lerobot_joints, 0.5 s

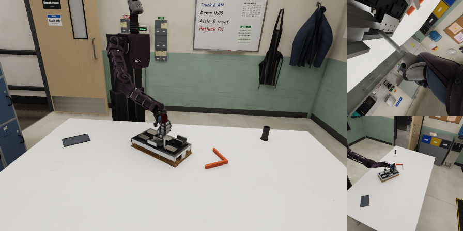R joints 56 22 -91 54 -21 -63 25, 664 -259 169, 40 -91 -12, 89 42 -16, 0, tips 30 53 87, 16 29 60, 5 27 60, -7 24 57, -18 24 54. Torso joints 777. Base. Camera 1384 -800 671, -69 60 -41, 65 76 2
{"j1.pos": 55.6, "j2.pos": 22.1, "j3.pos": -91.4, "j4.pos": 53.5, "j5.pos": -21.5, "j6.pos": -63.4, "j7.pos": 24.8, "grip.pos": 0, "thumb_x.pos": 30.1, "thumb_y.pos": 53.1, "thumb_z.pos": 86.5, "index_x.pos": 16.2, "index_y.pos": 29.0, "index_z.pos": 60.1, "middle_x.pos": 4.8, "middle_y.pos": 27.2, "middle_z.pos": 60.3, "ring_x.pos": -7.2, "ring_y.pos": 23.9, "ring_z.pos": 56.7, "little_x.pos": -17.7, "little_y.pos": 24.3, "little_z.pos": 54.2, "t1.pos": 776.7, "forward.pos": 0.0, "left.pos": 0.0, "turn_left.pos": 0.0}

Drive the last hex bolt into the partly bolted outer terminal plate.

{"j1.pos": 54.7, "j2.pos": 21.7, "j3.pos": -90.2, "j4.pos": 52.7, "j5.pos": -22.9, "j6.pos": -63.0, "j7.pos": 24.7, "grip.pos": 0, "thumb_x.pos": 28.8, "thumb_y.pos": 55.1, "thumb_z.pos": 85.3, "index_x.pos": 16.5, "index_y.pos": 38.1, "index_z.pos": 44.2, "middle_x.pos": 4.4, "middle_y.pos": 38.2, "middle_z.pos": 50.3, "ring_x.pos": -8.3, "ring_y.pos": 35.1, "ring_z.pos": 44.9, "little_x.pos": -18.7, "little_y.pos": 34.4, "little_z.pos": 37.9, "t1.pos": 776.5, "forward.pos": 0.0, "left.pos": 0.0, "turn_left.pos": 0.0}
